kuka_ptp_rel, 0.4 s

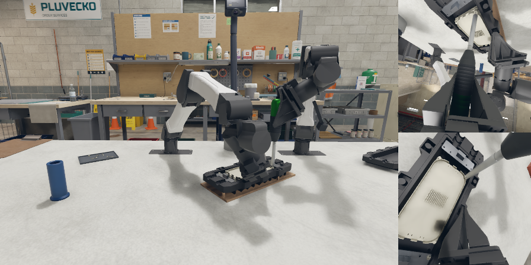R joints 30 49 60 64 53 41, 397 37 56, -22 57 -79, 23 82 52, 2. L joints 19 6 93 68 35 -73, 337 83 188, -14 -82 -56, 99 -16 -1, 35. Camera 1019 -143 312, -97 -3 -22, -3 100 0

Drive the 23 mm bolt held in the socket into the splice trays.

R: GRIP(1.9)
L: PTP_REL {A1 0.00, A2 0.11, A3 0.00, A4 0.00, A5 0.02, A6 -0.07}
L: GRIP(24.9)
